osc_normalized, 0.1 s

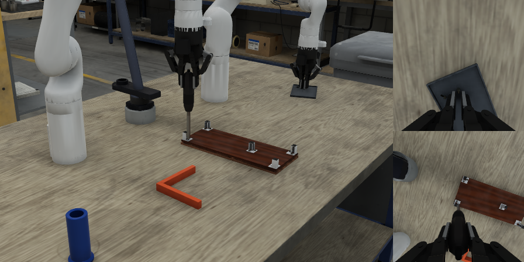R 254 -55 199, 0 1 -100, 93 36 0, 28. L 257 647 28, 0 -2 -100, 100 1 0, 9. Camera 1074 -1027 571, -58 72 -38, 77 63 1

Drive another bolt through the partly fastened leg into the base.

[0.000, 0.000, 0.000, 0.000, 0.000, 0.000, 1.00, 0.000, 0.000, 0.000, 0.000, 0.000, 0.000, 1.00]
